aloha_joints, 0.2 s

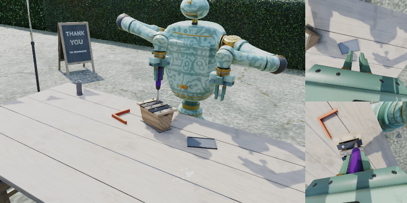R joints 119 20 -107 111 132 -89 44, 402 -46 264, 0 0 -100, -93 37 0, 28. L joints 80 65 -66 119 130 -124 94, 418 311 239, 0 0 -100, 1 100 0, 20. Torso joints 319. Base. Camera 1628 649 692, -80 -47 -38, -52 85 4
[1.388, 1.141, -1.159, 2.072, 2.272, -2.170, 1.646, 0.18, 2.078, 0.355, -1.863, 1.941, 2.305, -1.555, 0.769, 0.26, 0.319, 0.000, 0.000, 0.000]

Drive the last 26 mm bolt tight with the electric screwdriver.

[1.388, 1.140, -1.159, 2.069, 2.272, -2.170, 1.645, 0.18, 2.070, 0.354, -1.867, 1.940, 2.295, -1.550, 0.768, 0.00, 0.319, 0.000, 0.000, 0.000]
